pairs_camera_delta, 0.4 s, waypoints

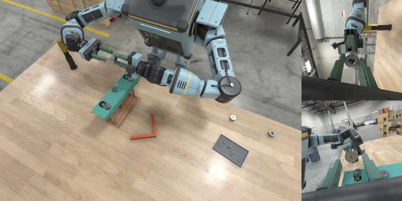R -209 -215 873, 89 38 -27, -46 75 -47, 46. L -158 -195 860, -89 -38 27, -10 72 68, 30. Base. Camera 901, -2 -54 -84

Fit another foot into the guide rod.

R: position x=+21 y=+8 z=-5 rotation rx=+0.1 ry=-0.4 rz=+0.3 | L: position x=+0 y=+0 z=+0 grip=-15 | base forward=+0 left=+0 turn_left=+0.0
